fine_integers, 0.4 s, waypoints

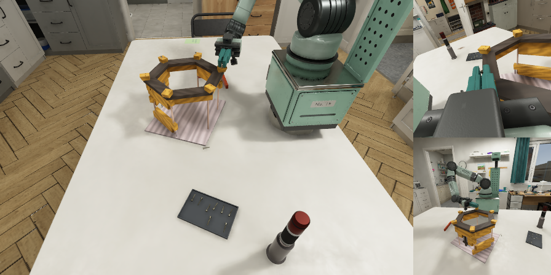R 292 -73 223, 34 93 -15, 94 -35 -5, 6. Camera 395 648 584, -4 -70 -72, -100 7 -1
29187,-7325,22325,-16046,-10635,-13341,603

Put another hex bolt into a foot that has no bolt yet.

29187,-7324,22327,-16043,-10629,-13348,2103
